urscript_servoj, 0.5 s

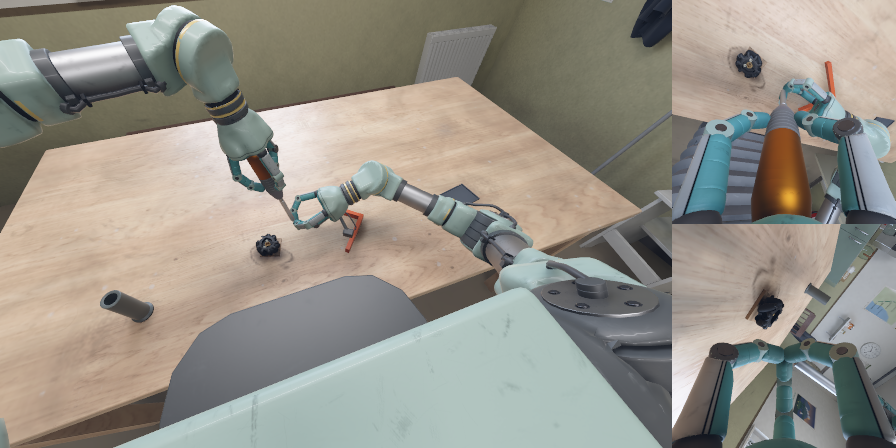R joints 37 38 -49 96 -88 65 96, 471 -40 847, 0 93 -37, 0 37 93, 0, tips 0 -8 132, 7 4 132, -6 4 132. L joints 102 16 -95 91 -99 95 11, 482 -15 996, -8 -19 -98, 83 -55 4, 29, tips 0 21 146, 19 -15 145, -20 -10 145. Torso joints 332. Base. Camera 95 -25 1356, 54 -19 -82, -33 -94 0
servoj([0.6533, 0.6615, -0.8472, 1.6753, -1.5349, 1.1265, 1.6794]) # right
rq_move(255) # right
set_thumb([0.000, -0.008, 0.132]) # right
set_index([0.007, 0.004, 0.132]) # right
set_middle([-0.006, 0.004, 0.132]) # right
servoj([1.7883, 0.2838, -1.6561, 1.5884, -1.7298, 1.6525, 0.1916]) # left
rq_move(204) # left
set_thumb([0.000, 0.021, 0.146]) # left
set_index([0.019, -0.015, 0.145]) # left
set_middle([-0.020, -0.010, 0.145]) # left
set_torso([0.332])
set_base([0.000, 0.000, 0.0000])

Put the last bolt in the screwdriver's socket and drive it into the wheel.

servoj([0.6564, 0.6647, -0.8459, 1.6799, -1.5345, 1.1279, 1.6846]) # right
set_thumb([0.000, -0.004, 0.130]) # right
set_index([0.002, 0.002, 0.129]) # right
set_middle([-0.002, 0.001, 0.129]) # right
servoj([1.7903, 0.2839, -1.6555, 1.5885, -1.7291, 1.6540, 0.1912]) # left
rq_move(231) # left
set_thumb([0.000, -0.003, 0.133]) # left
set_index([-0.010, 0.006, 0.123]) # left
set_middle([0.008, 0.003, 0.128]) # left
set_base([0.000, 0.000, 0.0001])
